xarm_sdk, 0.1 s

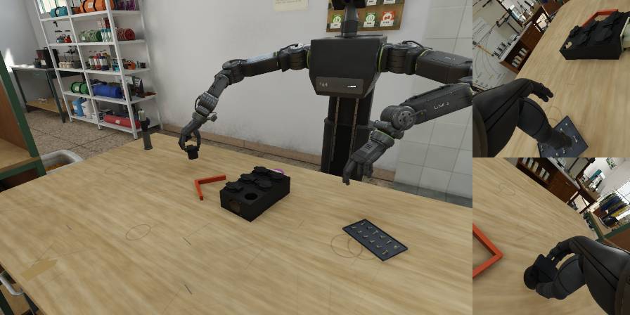R 573 -455 130, -1 0 -100, 86 -51 -1, 41, tips 13 12 104, 21 66 105, 5 65 105, -9 36 47, -18 35 43. L 539 202 153, 0 0 -100, -82 57 0, 71, tips 13 2 104, 20 -81 105, 6 -81 106, -8 -34 55, -18 -33 50. Base. Camera 1340 344 577, -73 -54 -42, -58 82 -5
right.set_servo_cartesian([573.1, -455.0, 130.3, -179.5, 0.0, 59.6])
right.set_gripper_position(428)
right.move_thumb(12.8, 12.4, 104.2)
right.move_index(20.5, 65.8, 105.3)
right.move_middle(5.4, 65.4, 104.9)
right.move_ring(-8.9, 35.8, 47.0)
right.move_little(-18.3, 35.3, 43.0)
left.set_servo_cartesian([538.7, 202.3, 153.3, -179.9, 0.2, -124.9])
left.set_gripper_position(751)
left.move_thumb(13.1, 2.4, 104.3)
left.move_index(19.9, -81.3, 105.2)
left.move_middle(5.7, -81.4, 105.5)
left.move_ring(-8.2, -34.1, 55.4)
left.move_little(-17.6, -32.9, 50.3)
base.move(0.0, 0.0, 0.0)

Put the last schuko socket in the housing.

right.set_servo_cartesian([591.9, -394.4, 145.4, -177.8, 0.3, 63.1])
right.set_gripper_position(271)
right.move_thumb(14.4, 33.6, 100.1)
right.move_index(19.0, 55.3, 103.3)
right.move_middle(5.1, 54.7, 102.8)
right.move_ring(-9.1, 36.0, 46.6)
right.move_little(-17.9, 35.3, 43.1)
left.set_servo_cartesian([538.8, 202.6, 153.2, -180.0, 0.2, -124.9])
left.set_gripper_position(753)
left.move_index(19.8, -81.7, 105.2)
left.move_middle(5.7, -81.9, 105.5)
left.move_ring(-8.2, -33.8, 54.7)
left.move_little(-17.4, -32.9, 50.5)
base.move(0.0, -0.1, 0.0)
